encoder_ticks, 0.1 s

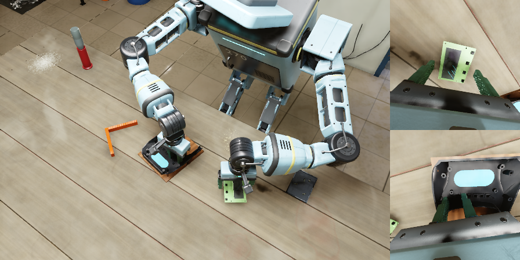R joints 115 16 -98 82 -94 79 68, 545 -48 27, 0 1 -100, -3 -100 -1, 31. L joints 95 37 -68 98 70 -98 -90, 527 196 40, 0 0 -100, 56 -83 0, 94. Torso joints 357. Base. Camera 1036 376 1062, -49 -34 -80, -56 83 -1
3358,2230,931,2983,980,2949,2827,31,3125,2473,1276,3168,2848,928,1018,94,357,0,0,2048

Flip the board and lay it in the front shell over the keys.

3358,2230,931,2983,981,2949,2827,31,3111,2473,1270,3164,2831,947,1014,92,357,0,0,2048
